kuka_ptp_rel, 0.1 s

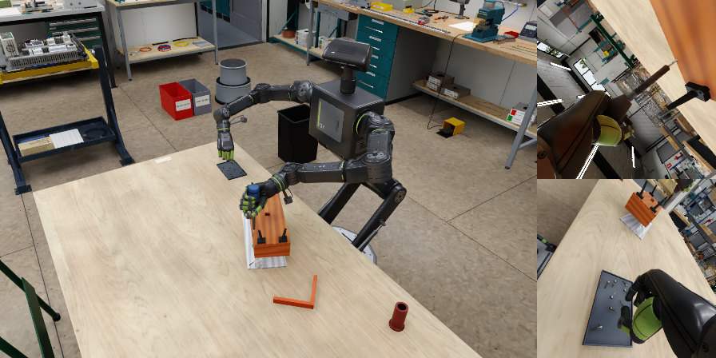R joints 27 70 -33 100 104 -64 -58, 413 -324 45, 1 3 -100, 35 94 3, 2, tips 18 35 107, 18 59 108, 6 44 74, -10 40 66, -21 39 60. L joints 98 47 -112 101 6 -60 10, 661 290 242, 69 71 -12, -69 70 16, 0, tips 15 -43 124, 17 -53 123, 6 -42 80, -10 -38 77, -22 -37 74. Torso joints 354. Base. Camera 1193 1204 1103, -45 -69 -56, -84 54 2

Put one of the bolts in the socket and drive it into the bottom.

R: GRIP(1.2)
L: PTP_REL {A1 0.09, A2 0.04, A3 0.02, A4 0.06, A5 0.11, A6 -0.01, A7 -0.09}
